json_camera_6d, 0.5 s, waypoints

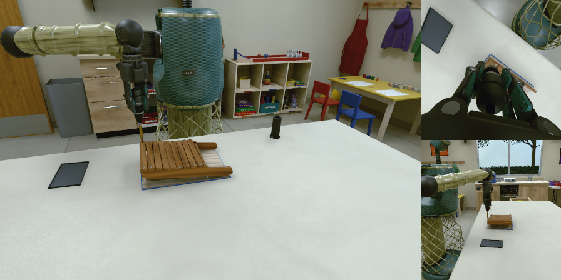R -258 -126 904, -2 89 45, 82 -24 52, 35. Base. Camera 517, 2 -89 -45
{"arm": {"position": [-0.258, -0.126, 0.904], "rotation": [-0.571, -0.375, 0.730, 0.821, -0.244, 0.517], "gripper": 0.035}, "base": [0.000, 0.000, 0.000]}

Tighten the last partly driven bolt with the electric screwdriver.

{"arm": {"position": [-0.258, -0.126, 0.904], "rotation": [0.221, -0.431, 0.875, 0.975, 0.113, -0.191], "gripper": 0.025}, "base": [0.000, 0.000, -0.001]}
